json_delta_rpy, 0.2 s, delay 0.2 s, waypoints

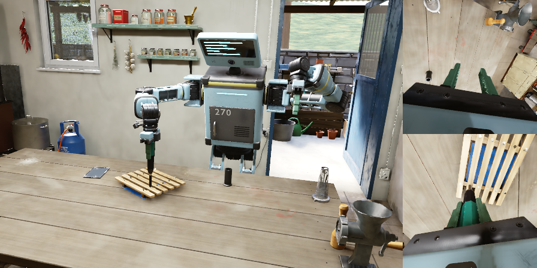R 580 -306 203, 0 0 -100, -100 7 0, 29. L 457 331 441, 42 0 -91, 91 0 42, 44. Base. Camera 1877 246 691, -94 -22 -26, -24 97 3

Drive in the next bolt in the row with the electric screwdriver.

{"right": {"position": {"x": 0.0, "y": -0.5, "z": -4.1}, "rotation": {"roll": 0.0, "pitch": 0.0, "yaw": 0.3}, "grip": 0.00}, "left": {"position": {"x": 0.4, "y": -0.4, "z": 0.4}, "rotation": {"roll": 0.1, "pitch": 0.0, "yaw": 0.1}}, "base": {"forward": -0.2, "left": 0.7, "turn_left": 0.0}}
